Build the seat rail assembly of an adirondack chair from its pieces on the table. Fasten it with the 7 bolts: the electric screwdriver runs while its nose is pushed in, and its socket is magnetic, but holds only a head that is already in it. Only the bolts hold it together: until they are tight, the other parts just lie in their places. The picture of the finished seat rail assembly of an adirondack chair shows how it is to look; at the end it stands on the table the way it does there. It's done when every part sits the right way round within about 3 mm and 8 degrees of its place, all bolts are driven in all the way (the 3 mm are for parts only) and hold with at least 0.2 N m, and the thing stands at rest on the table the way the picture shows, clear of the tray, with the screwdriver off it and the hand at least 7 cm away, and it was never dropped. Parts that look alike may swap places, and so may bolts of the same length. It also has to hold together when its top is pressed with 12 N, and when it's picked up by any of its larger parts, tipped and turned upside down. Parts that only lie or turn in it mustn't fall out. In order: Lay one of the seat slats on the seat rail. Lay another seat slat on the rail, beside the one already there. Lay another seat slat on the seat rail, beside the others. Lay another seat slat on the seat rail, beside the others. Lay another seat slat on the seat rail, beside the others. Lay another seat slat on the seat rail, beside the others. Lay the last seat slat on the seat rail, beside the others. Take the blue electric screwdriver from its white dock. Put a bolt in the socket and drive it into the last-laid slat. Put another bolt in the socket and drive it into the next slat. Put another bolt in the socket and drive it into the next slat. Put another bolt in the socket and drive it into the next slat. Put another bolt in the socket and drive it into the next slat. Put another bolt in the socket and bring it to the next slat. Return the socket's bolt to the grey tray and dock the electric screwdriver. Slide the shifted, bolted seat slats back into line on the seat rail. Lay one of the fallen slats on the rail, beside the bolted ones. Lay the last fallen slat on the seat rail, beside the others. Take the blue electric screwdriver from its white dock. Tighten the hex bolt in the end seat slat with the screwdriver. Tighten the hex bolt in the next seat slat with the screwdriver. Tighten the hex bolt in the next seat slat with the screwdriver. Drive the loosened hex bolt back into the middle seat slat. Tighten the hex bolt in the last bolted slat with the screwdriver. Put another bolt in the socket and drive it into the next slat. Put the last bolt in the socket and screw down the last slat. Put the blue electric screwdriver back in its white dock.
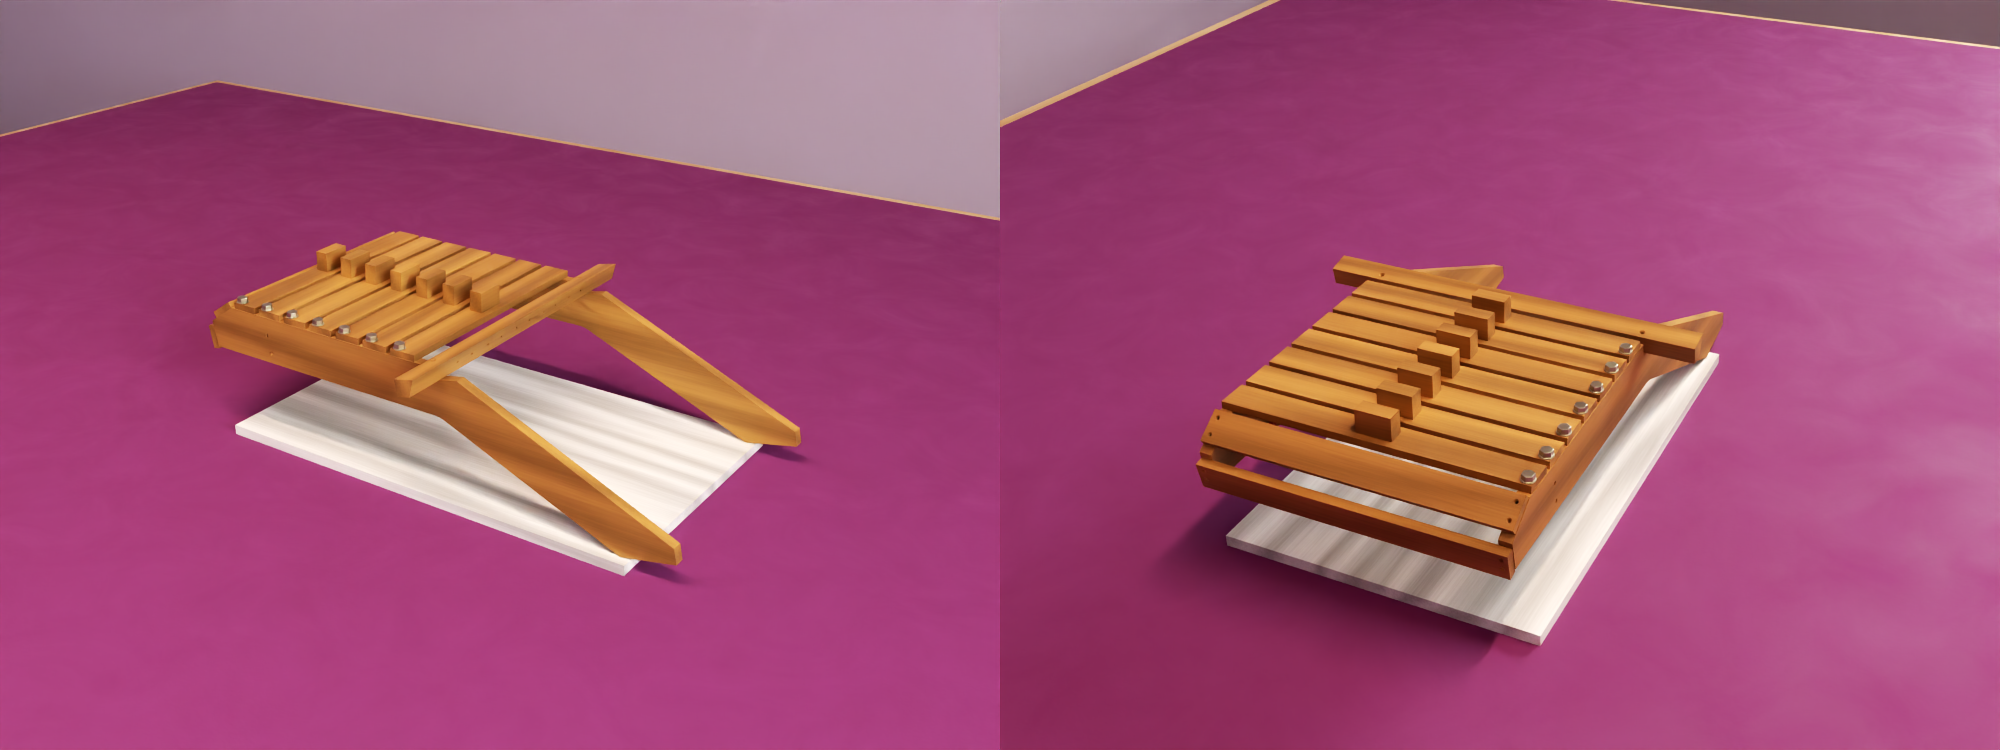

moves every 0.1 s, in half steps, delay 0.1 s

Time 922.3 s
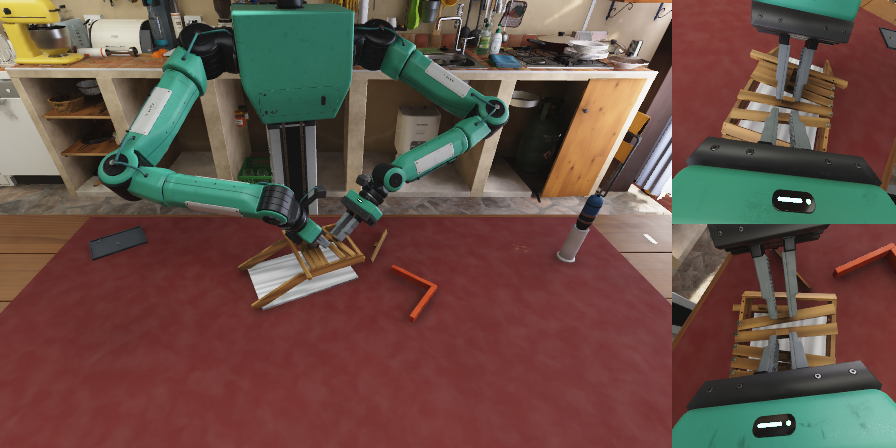C537 R493651434547580537562500421016e377602437 L500650438435559453442500581017e612591510

hold
hold
hold
hold
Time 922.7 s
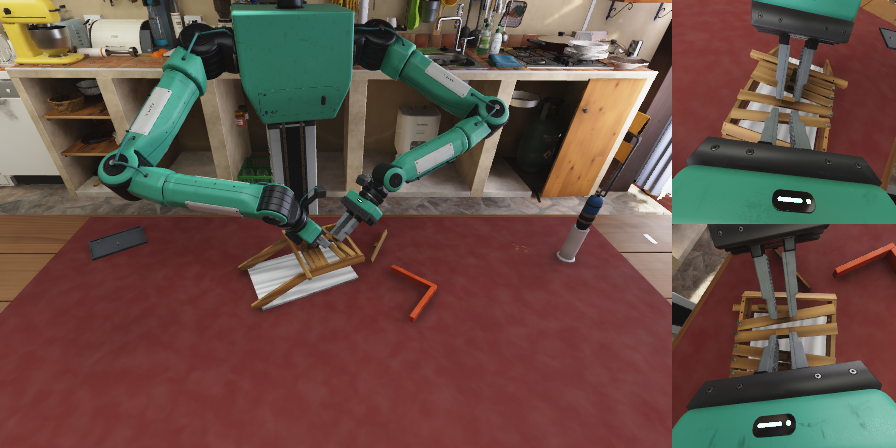C537 R493651434547580537562500421016e377602437 L500650438435559453442500581017e612591510

hold
hold
hold
hold
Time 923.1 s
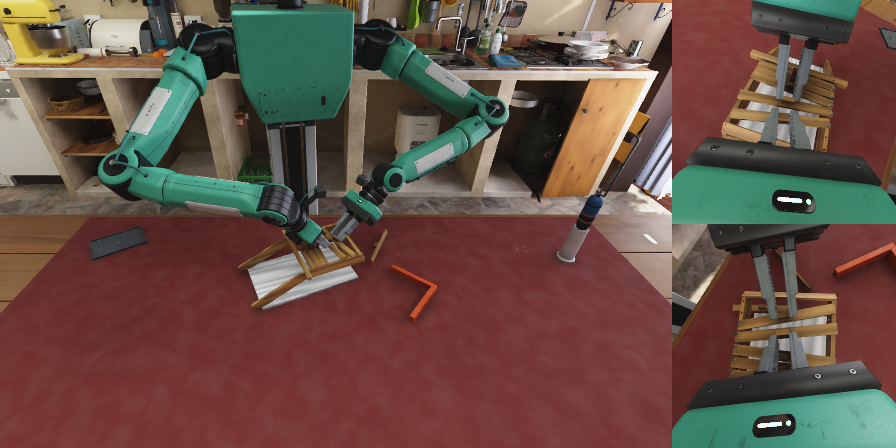C537 R493651434547580537562500421016e377602437 L500650438435559453442500581017e612591510

hold
hold
hold
hold
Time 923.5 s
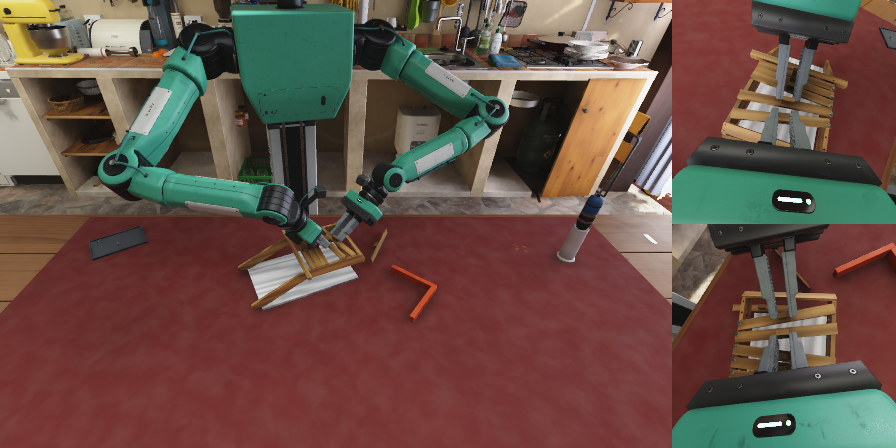C537 R493651434547580537562500421016e377602437 L500650438435559453442500581017e612591510

hold
hold
hold
hold
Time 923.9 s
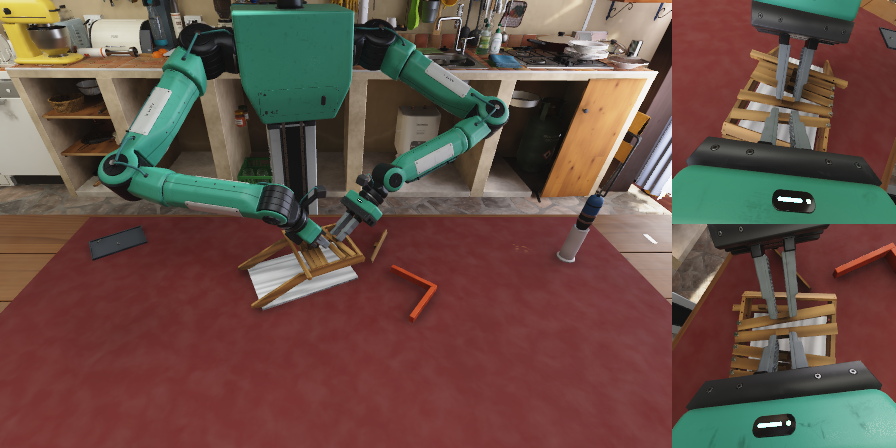C537 R493651434547580537562500421016e377602437 L500650438435559453442500581017e612591510

hold
hold
hold
hold
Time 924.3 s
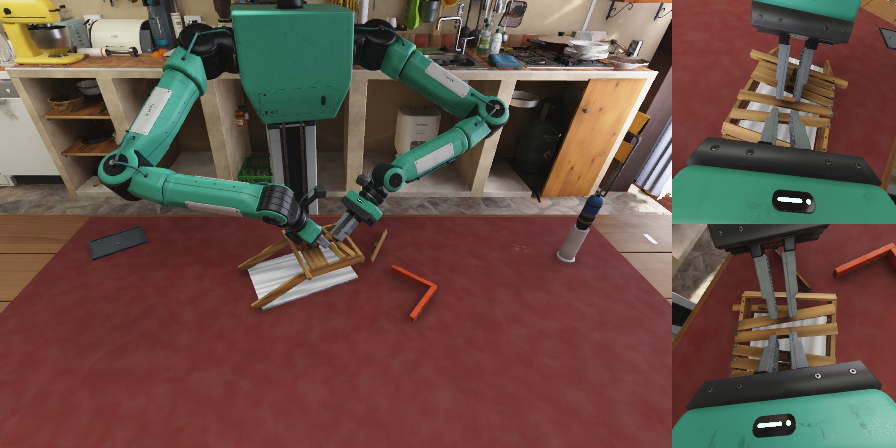C537 R493651434547580537562500421016e377602437 L500650438435559453442500581017e612591510

hold
hold
hold
hold
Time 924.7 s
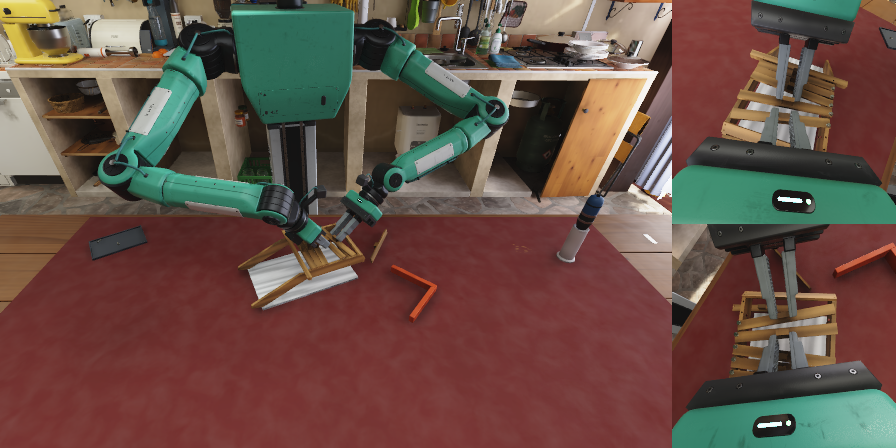C537 R493651434547580537562500421016e377602437 L500650438435559453442500581017e612591510

hold
hold
hold
hold
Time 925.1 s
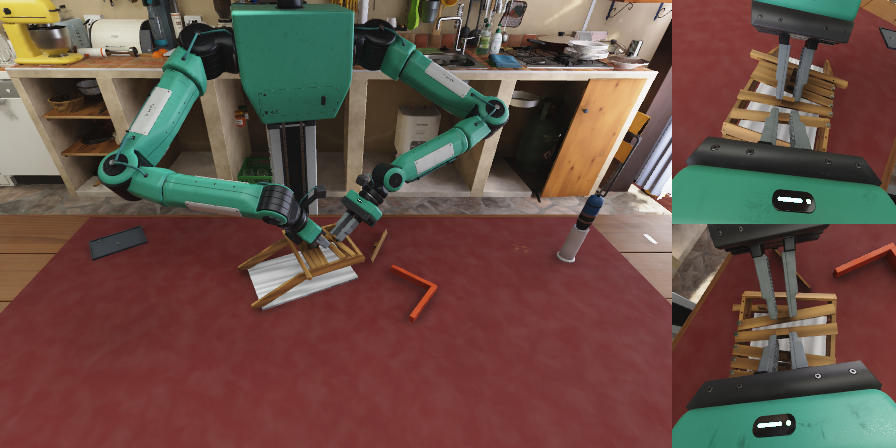C537 R493651434547580537562500421016e377602437 L500650438435559453442500581017e612591510

hold
hold
hold
hold
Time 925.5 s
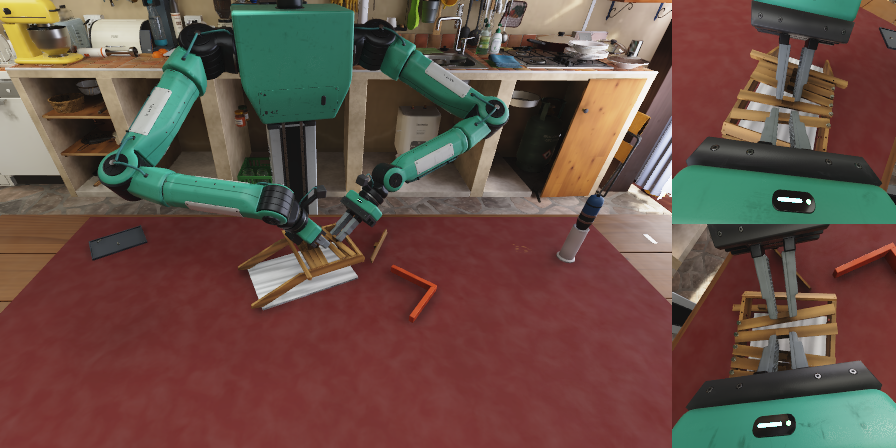C537 R493651434547580537562500421016e377602437 L500650438435559453442500581017e612591510

hold
hold
hold
hold
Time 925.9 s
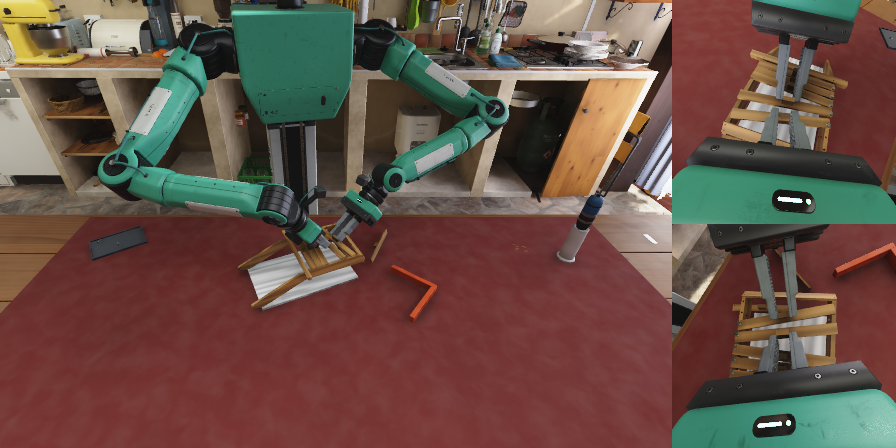C537 R493651434547580537562500421016e377602437 L500650438435559453442500581017e612591510

hold
hold
hold
hold
